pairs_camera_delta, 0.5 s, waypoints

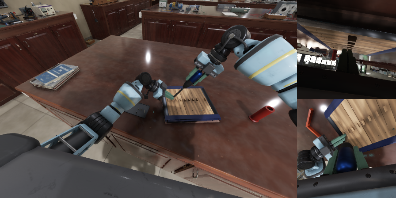R 216 -94 495, -42 56 72, 84 53 8, 35. L 141 -11 605, 81 44 39, 10 -76 64, 1. Base. Head 12 50. Camera 521, 0 -65 -76

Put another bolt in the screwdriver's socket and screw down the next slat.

R: position x=+0 y=+0 z=+0 rotation rx=+0.2 ry=+0.0 rz=+0.1 grip=-10 | L: position x=+0 y=+0 z=+0 rotation rx=+0.0 ry=+0.4 rz=-0.3 grip=+12 | base forward=+0 left=+0 turn_left=+0.0
